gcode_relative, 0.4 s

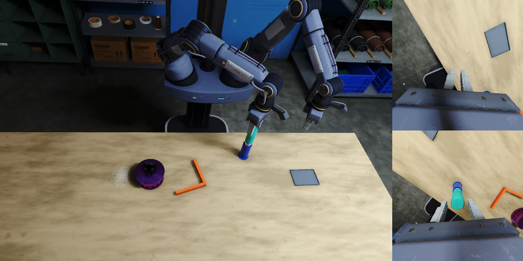R 488 139 201, 1 0 -100, 71 -70 1, 50. L 428 399 152, 0 0 -100, 87 -49 0, 14. Base. Camera 1146 -197 987, -63 10 -77, 5 100 8

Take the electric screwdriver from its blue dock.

T1 G91 G1 X-0.1 Y1.8 Z-41.4
